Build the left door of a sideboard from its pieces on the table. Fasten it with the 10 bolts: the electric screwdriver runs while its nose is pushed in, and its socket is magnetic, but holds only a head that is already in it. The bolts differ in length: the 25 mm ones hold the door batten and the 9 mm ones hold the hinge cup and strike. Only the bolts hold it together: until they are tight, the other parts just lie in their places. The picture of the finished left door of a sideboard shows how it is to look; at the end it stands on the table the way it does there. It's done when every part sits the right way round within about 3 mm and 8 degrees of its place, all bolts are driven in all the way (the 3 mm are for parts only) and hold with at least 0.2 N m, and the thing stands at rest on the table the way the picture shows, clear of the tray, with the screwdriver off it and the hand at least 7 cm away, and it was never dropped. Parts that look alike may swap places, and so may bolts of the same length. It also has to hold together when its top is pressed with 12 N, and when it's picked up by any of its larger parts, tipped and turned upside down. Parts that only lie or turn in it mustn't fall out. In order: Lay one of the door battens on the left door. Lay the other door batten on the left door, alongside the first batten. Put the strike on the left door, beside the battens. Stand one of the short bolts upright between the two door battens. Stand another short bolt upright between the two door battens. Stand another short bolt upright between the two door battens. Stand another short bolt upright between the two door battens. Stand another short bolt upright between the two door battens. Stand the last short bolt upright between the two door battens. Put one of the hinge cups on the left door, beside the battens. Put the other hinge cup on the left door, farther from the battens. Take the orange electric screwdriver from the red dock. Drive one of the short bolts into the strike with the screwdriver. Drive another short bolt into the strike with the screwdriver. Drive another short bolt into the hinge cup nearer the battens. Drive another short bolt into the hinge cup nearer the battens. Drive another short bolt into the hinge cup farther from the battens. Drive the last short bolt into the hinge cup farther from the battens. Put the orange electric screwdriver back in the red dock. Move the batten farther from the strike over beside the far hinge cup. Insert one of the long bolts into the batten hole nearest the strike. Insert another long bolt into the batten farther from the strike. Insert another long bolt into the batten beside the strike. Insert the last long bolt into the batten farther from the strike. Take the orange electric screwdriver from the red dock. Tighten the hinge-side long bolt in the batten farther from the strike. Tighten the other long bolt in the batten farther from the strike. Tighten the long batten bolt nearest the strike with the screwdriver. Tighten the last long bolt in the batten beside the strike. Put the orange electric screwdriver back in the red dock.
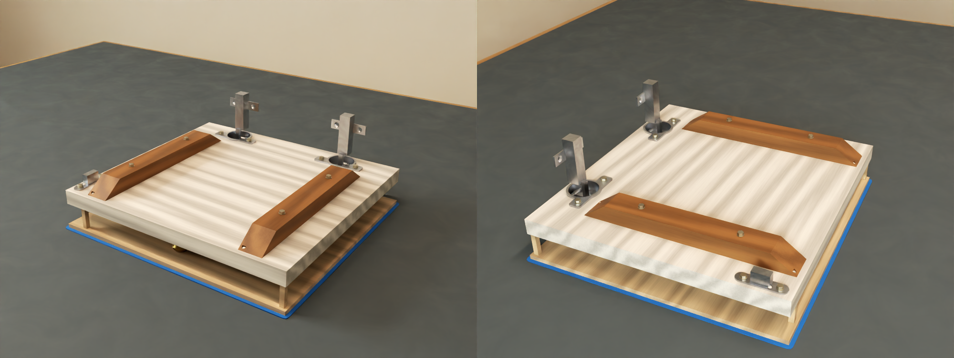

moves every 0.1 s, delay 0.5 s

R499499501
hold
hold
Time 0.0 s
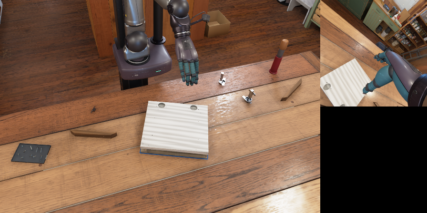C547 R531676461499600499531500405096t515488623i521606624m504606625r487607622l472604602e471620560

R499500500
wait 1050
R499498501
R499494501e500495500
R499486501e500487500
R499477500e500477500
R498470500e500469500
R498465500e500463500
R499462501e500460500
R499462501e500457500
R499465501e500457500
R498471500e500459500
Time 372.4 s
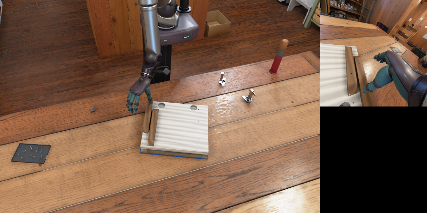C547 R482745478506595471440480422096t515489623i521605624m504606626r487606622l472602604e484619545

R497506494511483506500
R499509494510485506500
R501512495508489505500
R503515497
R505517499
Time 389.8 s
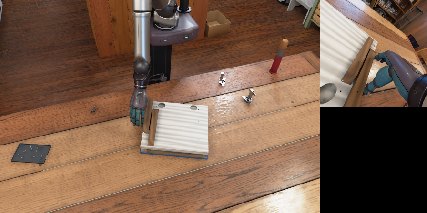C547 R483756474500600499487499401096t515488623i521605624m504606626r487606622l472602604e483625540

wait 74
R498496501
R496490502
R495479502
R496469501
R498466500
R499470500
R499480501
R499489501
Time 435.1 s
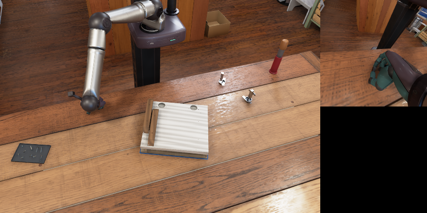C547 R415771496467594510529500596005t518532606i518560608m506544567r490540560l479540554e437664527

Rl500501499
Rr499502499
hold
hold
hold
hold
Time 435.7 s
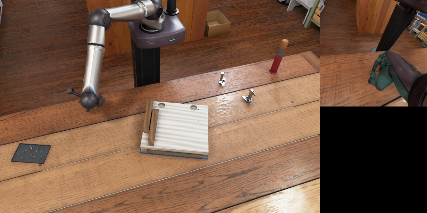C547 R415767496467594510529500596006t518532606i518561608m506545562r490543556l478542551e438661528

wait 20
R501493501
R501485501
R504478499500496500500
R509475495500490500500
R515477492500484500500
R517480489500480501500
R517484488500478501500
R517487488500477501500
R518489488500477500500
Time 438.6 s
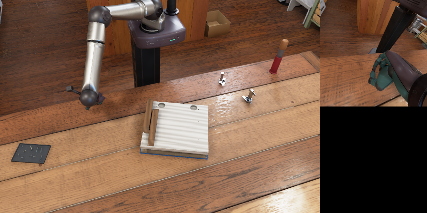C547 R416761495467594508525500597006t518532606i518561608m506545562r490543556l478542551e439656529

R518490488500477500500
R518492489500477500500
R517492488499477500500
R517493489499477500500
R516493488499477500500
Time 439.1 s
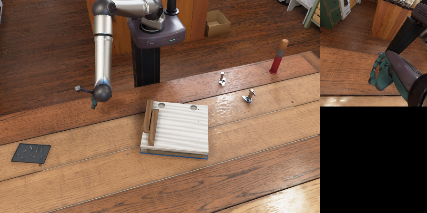C547 R423754489465594497492500600006t518532606i518561608m506545562r490543556l478542551e445648527

R516493488500477500500
R516493488500477500500i502492496
R516493489500477501500
R516494489499477500500
R516495488499477500500
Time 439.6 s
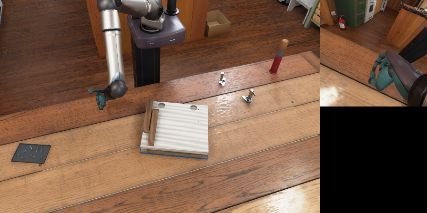C547 R431751483468594485459501591006t518532606i518560608m506545562r490543556l478542551e451641527

R516494488499477500500
R516495488500477500500
R517494488500477500500
R516495488500477500500
R516494488499477500500
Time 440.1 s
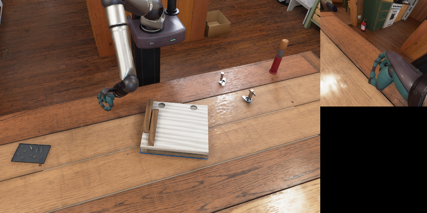C547 R438749477476593474427501569006t518532606i519560608m506545562r490543556l478542551e455636528

R516494488499477500500
R516494488499477500500
R516494488499477500500
R516495488500476500500
R516495488500476500500
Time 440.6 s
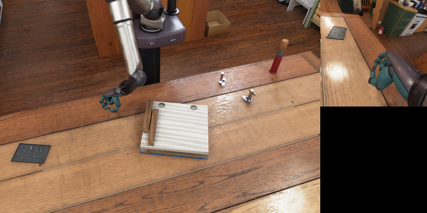C547 R445747471485593468410501543006t518532606i519560608m506545562r490543556l478542551e458632530

R516495487500477500500
R516495487499477500500
R516496487499477500500
R515496487499477500500
R515496487500477499500
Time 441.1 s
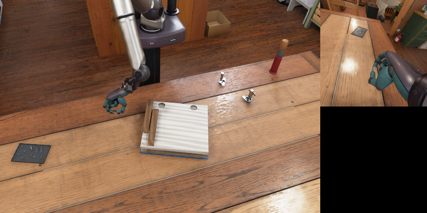C547 R454745465499593464400501505006t518532606i519560608m506545562r490543556l478542551e460628532

R515496487500477499500
R515496487500477499500
R515496488499477500500
R515496487499477500500e491501505
R516496487499476500500
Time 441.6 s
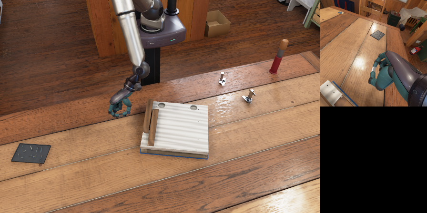C547 R461743459511593466404501471006t518532606i519560608m506545562r490543556l478542551e459625535

R516496486499476499500
R516496486500477499500
R516497486500477499500
R517498486500477500500
R516499487499477500500
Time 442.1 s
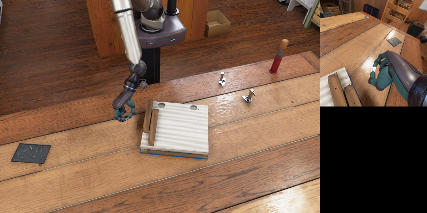C547 R468742453522593472420500440006t518532606i519560608m506545562r490543556l478542551e457625537

R516499486499477500500
R515499486500477499500
R515499486500477499500
R515501487500477500500
R515503488500477500500
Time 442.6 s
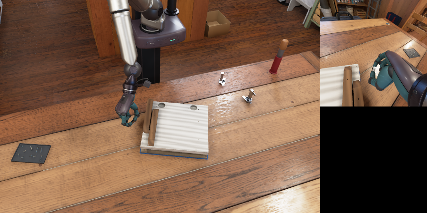C547 R476741447531593481446501416006t518532606i519560608m506545562r490543556l478542551e456626536

R515505488500479500500
R514510490499483499500
R511517493499489499500
R507520496
R503519498
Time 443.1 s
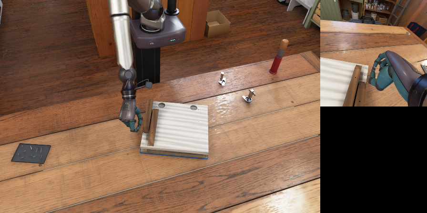C547 R483742442535593494478502402006t518532606i519560608m506545562r490543556l478542551e459629532

R501517500500500500500
R500516500
R500512500
hold
hold
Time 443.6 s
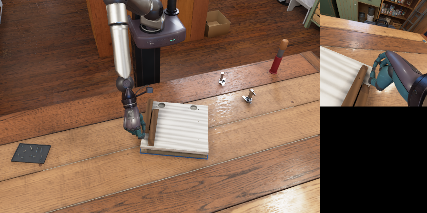C547 R486749439537593498491501400006t518532606i519560608m506545562r490543556l478542551e456637527

hold
hold
Rt501505498
hold
hold
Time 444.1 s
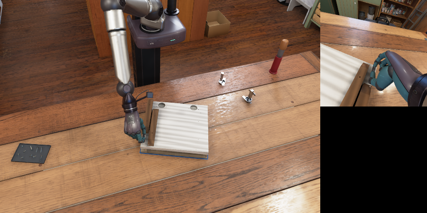C547 R486754439537593498491501400006t518532606i519560608m506545562r490543556l478542551e454641526

hold
hold
hold
hold
hold
hold
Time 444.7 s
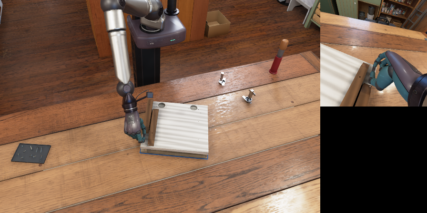C547 R486754439537593498490501400006t518532607i519560608m506545562r490543556l478542551e454641526

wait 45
R500500501
R499501501498500501500
R498502501496501501500
R498505501
R499508500
R501510500
R501510500
R501507501
hold
hold
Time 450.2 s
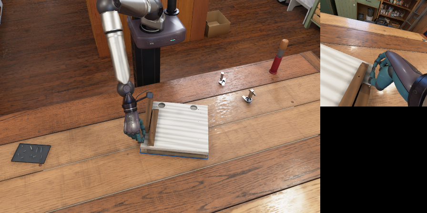C547 R486756439536593495490498401006t518532607i519560608m506545562r490543556l478542551e448645527

hold
hold
hold
R500499501500500501500
hold
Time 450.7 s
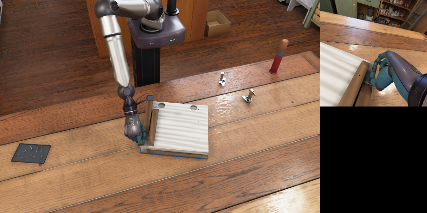C547 R486759439536593494490498401006t518532607i519560608m506545562r490543556l478542551e446648526

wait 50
R499500501499500501500
R499502501
R499504501
R500504501
hold
hold
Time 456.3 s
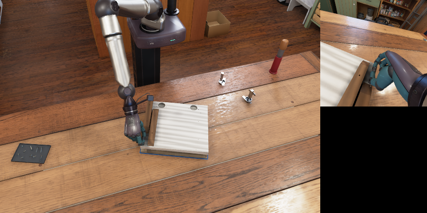C547 R486759438535594494490498401006t518532607i519560608m506545562r490543556l478542551e447648526

hold
hold
hold
hold
hold
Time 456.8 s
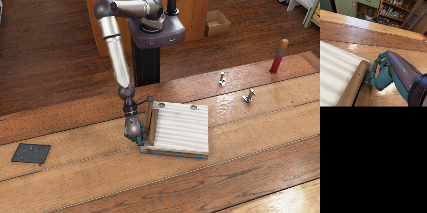C547 R486760438534594494490497401006t518532607i519560608m506545562r490543556l478542551e445650526

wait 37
Rt499505497
hold
hold
hold
hold
Rt500503499i500496498
Rt500501500i500499500
R500500501t500497500i499504500m500500501r500499501l501500501
Rt500492501i500509500m500499502
Rt499490500i499511500m500499506r500499504l500498504
Rt499490501i499506500m500498507r500499503l501497505
Rt498493501m500499507r500499507l500499504
Rt498495501i499499500m500500506l501499504
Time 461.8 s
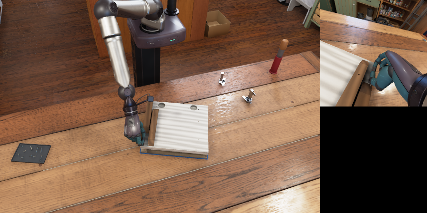C547 R485760438534594494490497401005t518533606i519560608m506545562r489543556l478542551e445650526

Rt498498500r500499505l500500503
Rt499500500l500499503
R500498501t499501500m500500501r500500502
R499494502t499502500
R498488502
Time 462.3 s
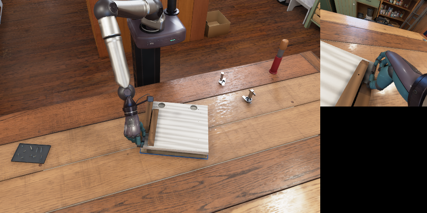C547 R485760438534594494490497401020t517521606i517570608m506543572r490541563l479540557e446649526

R497481502t501503500
R497477501
R498477501
R499482501
hold
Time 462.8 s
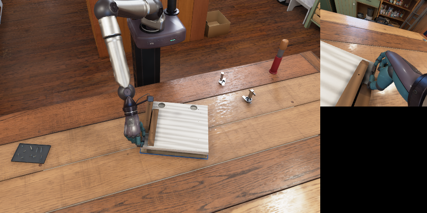C547 R485758439534594494490497401019t516522606i517569608m506543574r490540566l479539560e446648527

R500495501
hold
hold
hold
hold
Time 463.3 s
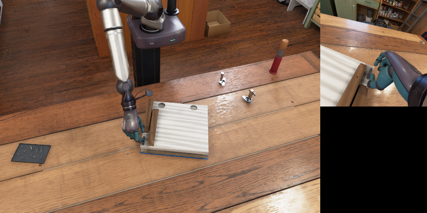C547 R484751439534594494490497401017t517524606i517569608m506543574r490540566l479539560e450640529

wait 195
R499500499
R497500492
R495500483
R492500473e531504480
R489499466
R489499464
R490499467
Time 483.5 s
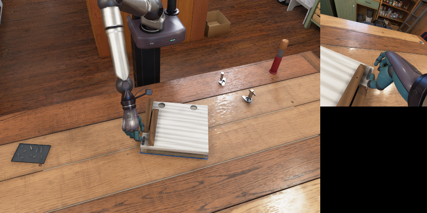C547 R484750438534594494490497401017t517524606i517569608m506543574r490540566l479539560e451640528

R493499474
R495498481
R497498489
hold
hold
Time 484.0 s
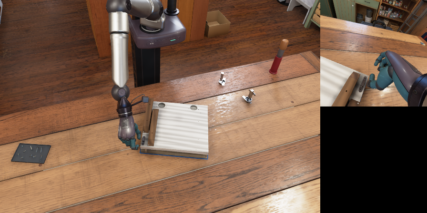C547 R480751426535594494490498401017t517524606i517569608m506543574r490540566l479539560e464644520

hold
hold
hold
hold
hold
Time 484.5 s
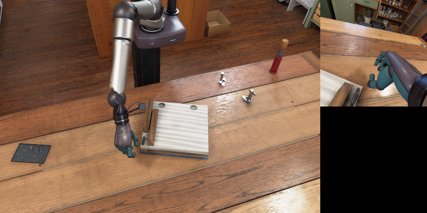C547 R478751419534594494490498401017t517524606i517569608m506543574r490540566l479539560e467647517

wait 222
B500498500
B500492500
B500483500
B500474500
B500466500
B500458500
B499451500
B499444500
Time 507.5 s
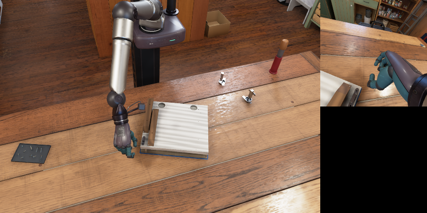C547 R474751418534594494490497401017t517524606i517569608m506543574r490540566l479539560e464647516

B500439500
B500435500
B499432500
B499430500
B500429500
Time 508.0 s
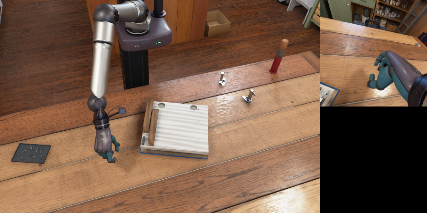C547 R453751411534594494490497401017t517524606i517569608m506543574r490540566l479539560e442647509

B500430500
B499431500
B499433500
B500436500
B500441499
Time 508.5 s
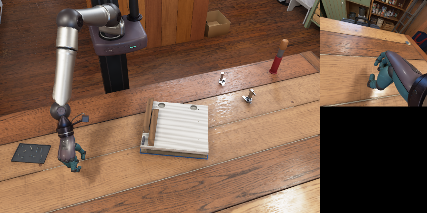C547 R418751400534594494490497401017t517524606i517569608m506543574r490540566l479539560e407647498

B500447500
B499454500
B499462500
B500469500
B500477500
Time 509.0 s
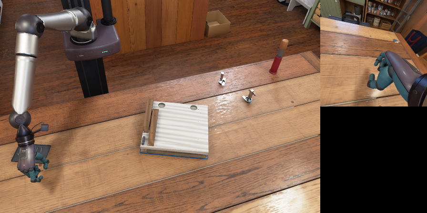C547 R384751389535594494489497401017t517524606i517569608m506543574r490540566l479539560e373647487

B500486500
hold
hold
hold
hold
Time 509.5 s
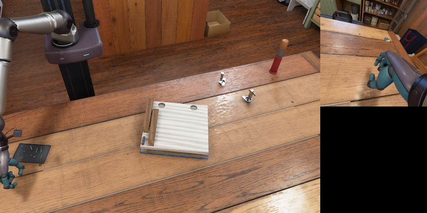C547 R366751383535594494490497401017t517524606i517569608m506543574r490540566l479539560e355647481

hold
hold
hold
hold
hold
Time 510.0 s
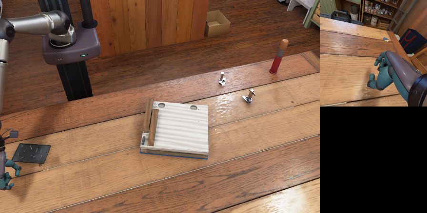C547 R365751383534594494490497401017t517524606i517569608m506543574r490540566l479539560e354647481

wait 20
R500493502
R500484502i500499500
R498477508499496501500t500502499i500497499
R496477516498489503500t501509497i502490496m500500498r500500498l500501498
R494484523497483504500t501515495i503485493m500500497r500500497l501500497
R493492527497479505500t502521491i504481490m500500497l501501497
R493499529497477506500t502514495i502488495m500500497r500500497l501501497
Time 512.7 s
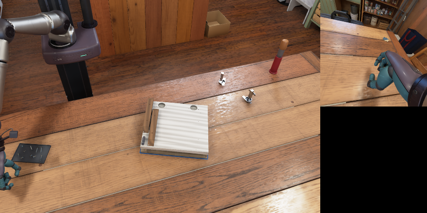C547 R364749383534594494490497401017t517525606i517569608m506543574r490540566l479539560e354645481

R493502531496477506500t501509497i501493499m500500497r500500497l501500498
R493504531496477506500t501504500i501496501m500500497l500500498
R493506532496477505500t499491504i498507505m500500505r500500504l500499504
R494507531496477506500t499492504m500500503r500500502l500500503
R494509531497477506500t499494503i498506504m500500505r500500502l500500502
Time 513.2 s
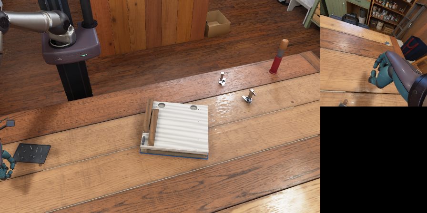C547 R362743392529596498513494401000t518541601i520553601m506543570r490541563l479540556e346640488

R493510530497477506500t500498501i499503501r500500502l500500502
R493511530497477505500
R493512529496477505500
R493513530496477506500e490504505
R494514530496477506500
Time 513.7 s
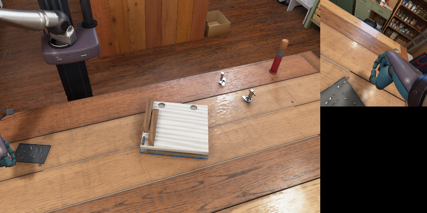C547 R359746404521598500544491411001t517535606i518559607m506543572r490540564l479539558e336640493

R493515530497477506500
R493518529497478506500
R493522527497479505500
R495526523497483504500
R496529517498489503500
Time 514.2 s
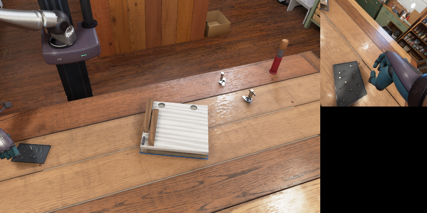C547 R355752418511599500575492434003t518534606i518560607m506543574r490540566l479539560e330642496

R497527510
R499524505500498501500
R500516502
hold
hold
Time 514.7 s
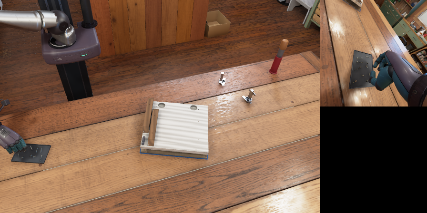C547 R352761427505600498590495457003t518534606i518560607m506543574r490540566l479539560e326647497

hold
hold
hold
hold
hold
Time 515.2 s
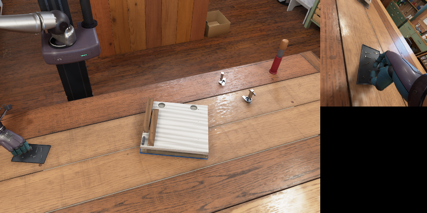C547 R351769429504600498591496460003t518534606i518560607m506543574r490540566l479539560e324652495

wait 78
R500501502
R500504505500499500500
R501506506500498500500
R501507505
R501507503
R500506502
R500505501
hold
hold
